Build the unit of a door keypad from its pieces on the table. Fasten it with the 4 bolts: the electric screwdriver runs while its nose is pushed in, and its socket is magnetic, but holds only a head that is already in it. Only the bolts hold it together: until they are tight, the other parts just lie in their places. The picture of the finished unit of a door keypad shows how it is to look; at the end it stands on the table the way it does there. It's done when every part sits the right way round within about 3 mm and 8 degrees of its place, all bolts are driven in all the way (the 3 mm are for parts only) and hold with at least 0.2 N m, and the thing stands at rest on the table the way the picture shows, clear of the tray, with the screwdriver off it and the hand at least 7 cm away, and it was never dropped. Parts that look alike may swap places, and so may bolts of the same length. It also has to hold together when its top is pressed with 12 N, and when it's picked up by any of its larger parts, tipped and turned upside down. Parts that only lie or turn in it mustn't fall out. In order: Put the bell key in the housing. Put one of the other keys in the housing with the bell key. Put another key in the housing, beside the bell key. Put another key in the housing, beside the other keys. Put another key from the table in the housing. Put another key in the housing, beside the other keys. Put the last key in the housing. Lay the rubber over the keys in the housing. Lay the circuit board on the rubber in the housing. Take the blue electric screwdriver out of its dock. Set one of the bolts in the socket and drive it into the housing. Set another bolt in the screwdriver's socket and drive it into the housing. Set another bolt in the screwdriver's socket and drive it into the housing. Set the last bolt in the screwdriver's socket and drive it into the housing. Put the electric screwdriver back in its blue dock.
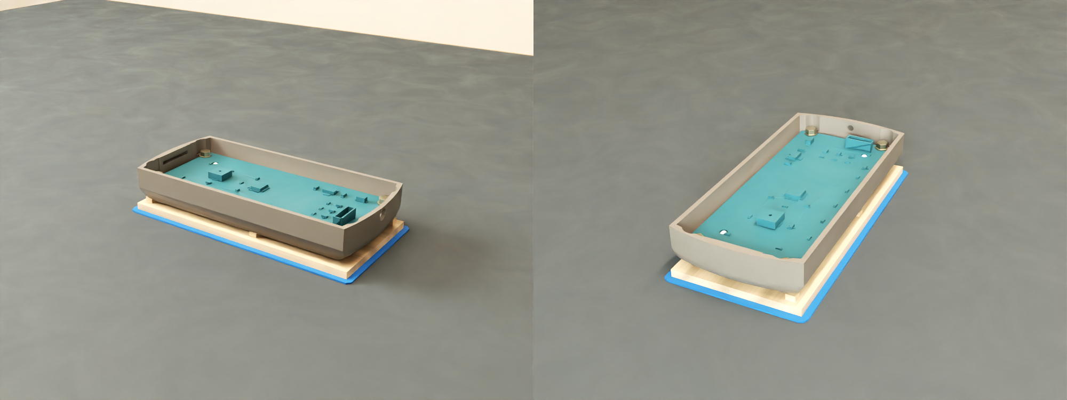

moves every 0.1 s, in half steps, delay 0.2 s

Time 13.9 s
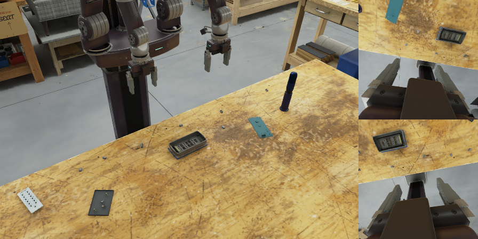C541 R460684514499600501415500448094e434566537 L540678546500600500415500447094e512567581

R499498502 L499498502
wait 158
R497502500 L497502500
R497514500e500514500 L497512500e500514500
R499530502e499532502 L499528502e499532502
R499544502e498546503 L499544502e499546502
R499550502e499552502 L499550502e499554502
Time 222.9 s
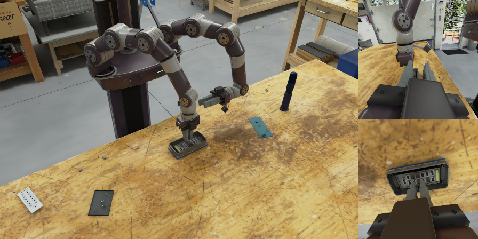C541 R507745502500600500415500447013e468634525 L523714526415500447448526582030e552650570

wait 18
R497504500
R496520502502498501500
R496530502
R497524500
R497516500
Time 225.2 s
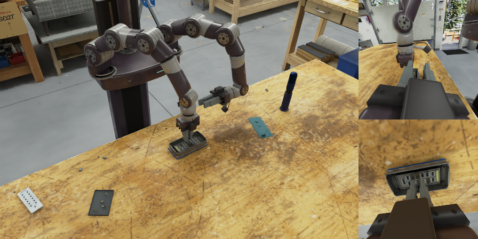C541 R507747502499600501415500447013e469635524 L523714526415500447448526582030e552650570

R499510502
R499508502
hold
hold
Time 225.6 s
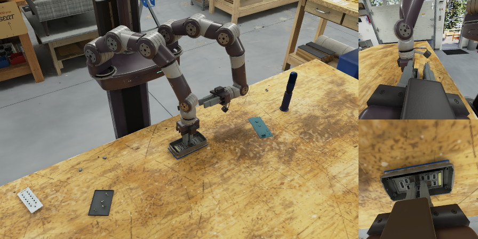C541 R507751502499600501416500446013e470639524 L523714526415500447448526582030e552650570

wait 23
R496500499
hold
R496502499
hold
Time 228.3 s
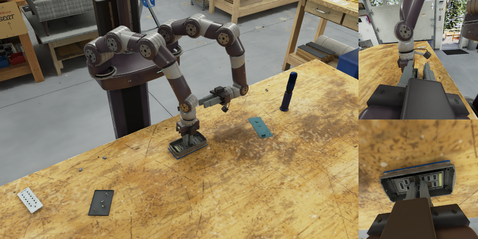C541 R506752502499600501416500446013e470639524 L523714526415500447448526582030e552650570

R498500499
R500500500
R499500502
R499502502
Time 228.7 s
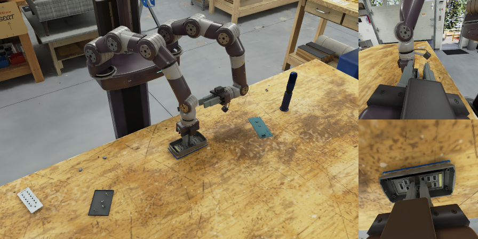C541 R506753502499600501416500446013e470640523 L523714526415500447448526582030e552650570

R498502503
hold
R496502502
hold
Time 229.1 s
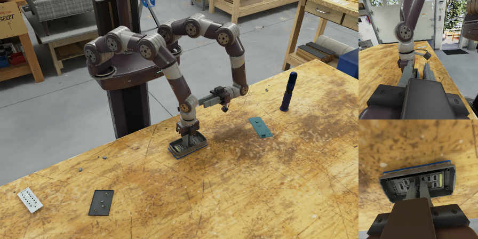C541 R507753502499600500416500446013e470640524 L523714526415500447448526582030e552650570

R497500500
hold
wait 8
R497500500500502500515
R497500500500502500506
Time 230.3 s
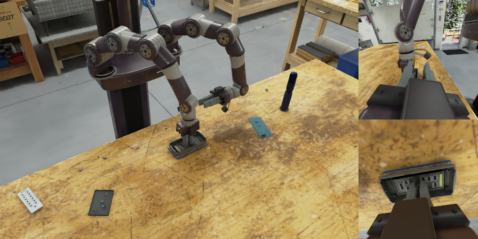C541 R507753502499600501416500446013e470640523 L523714526415500447448526582030e552650570

R497500500500500500500
hold
R496494499
R496476499
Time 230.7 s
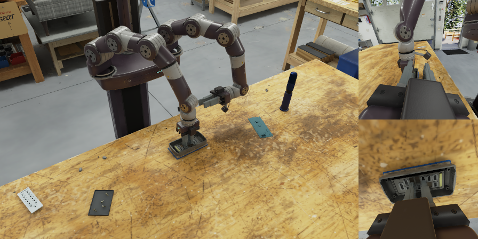C541 R507753502499600501415500447019e470640524 L523714526415500447448526582030e552650570

R496458502
R498454503
R499464504
R499480502
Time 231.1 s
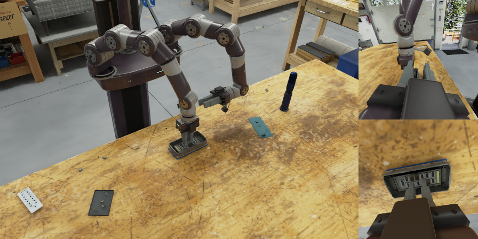C541 R506747502499600501415500447019e469636524 L523714526415500447448526582030e552650570

hold
hold
hold
hold
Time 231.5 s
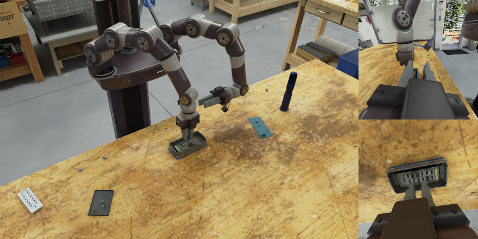C541 R506744502499600501415500447019e468633525 L523714526415500447448526582030e552650570

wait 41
R494494501500506500500
R490484500500520500500
R480478500500530500500
R467478498500536500500
R454480496500536500509
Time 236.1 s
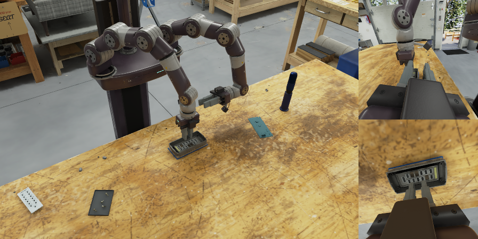C541 R506742502499600501412500452019e467631525 L523714526415500447448526582030e552650570

R441482497500536500500
R431484497500536500500
R418486498500536500500
R411490498500536500500
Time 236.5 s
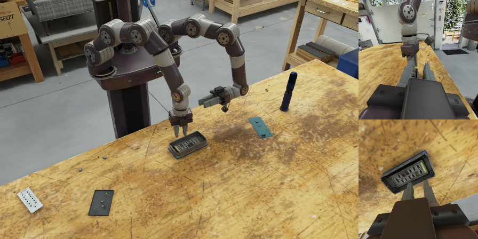C541 R497738501500600501403500477028e462625525 L523714526415500447448526582030e552650570

R404494497500536500500
R397498495502534501500
R396498494500532503500
R396500494500532503500
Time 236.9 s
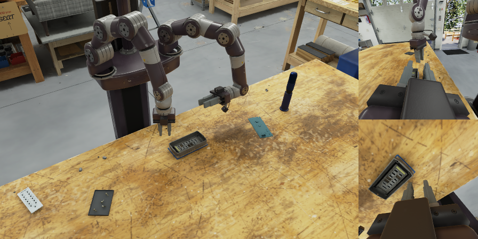C541 R479736500501600501400500505028e453618522 L523714526415500447448526582030e552650570

R395502496499532502500
R395504496499530502500
R396504494500530500500
R399504494502530501500
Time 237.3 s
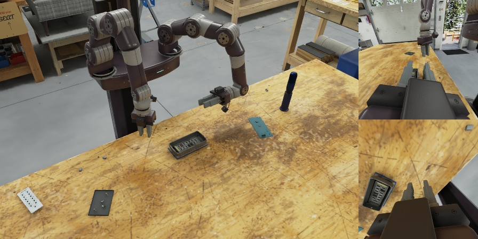C541 R457736499500600501404500529028e441614518 L523714526415500447448526582030e552650570

R397508495500530503500
R397510495499530502500
R397510495499528502500
R396512494499530502500
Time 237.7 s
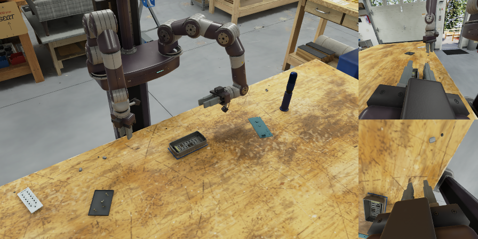C541 R435738498501600501413500550028e428613513 L523714526415500447448526582030e552650570

R396516497500530503500
R398518498502532501500e422518496 L499498502
R402518499500534500500
R405516496499534502500
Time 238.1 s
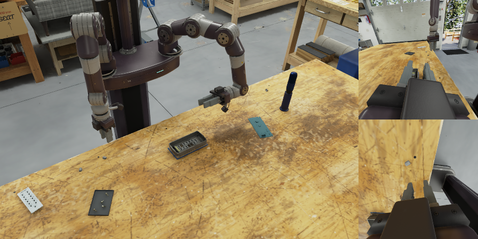C541 R416740497500600501425500566028e412614508 L523714526415500447448526582030e552650570

R405518496499534502500
R411522498500536500500
R420522495500536500500
R431522497499536502500
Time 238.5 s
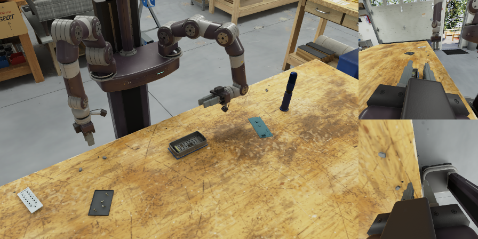C541 R394745496501600501446499584028e395619508 L523714526415500447448526582030e552650571

R442524498499536502500
R457526499499536502500
R474526499499534502500
R486520500499526502500e491520496
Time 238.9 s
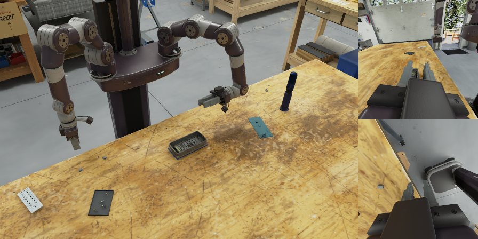C541 R379750495501600501472500596028e383624507 L523714526415500447448526582030e552650571

R493510503499514502500
hold
R499496502500500500500
hold
